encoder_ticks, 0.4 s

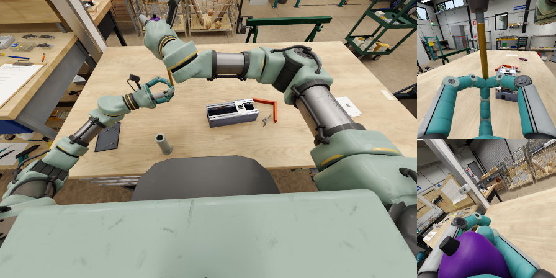R joints 84 8 -83 106 25 -80 -102, 611 157 364, 87 50 -5, 18 -40 -90, 10, tips 0 0 136, -14 -8 56, 18 -12 84. L joints 33 47 -40 101 -54 36 -150, 545 113 191, 40 -91 2, -82 -35 45, 0, tips 0 7 132, 5 -5 133, -5 -6 133. Torso joints 315. Base. Camera 92 -1 572, 49 -3 -87, -5 -100 0
3005,2141,1102,3249,2328,1138,885,10,0,0,136,-14,-8,56,18,-12,84,2426,2578,1588,3195,1432,2461,340,0,0,7,132,5,-5,133,-5,-6,133,315,0,0,2048

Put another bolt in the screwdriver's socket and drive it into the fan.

3005,2143,1101,3254,2321,1137,885,0,-1,1,135,14,13,20,-21,0,22,2427,2580,1588,3197,1432,2460,343,0,0,3,130,2,-1,129,-2,-1,129,315,0,0,2048
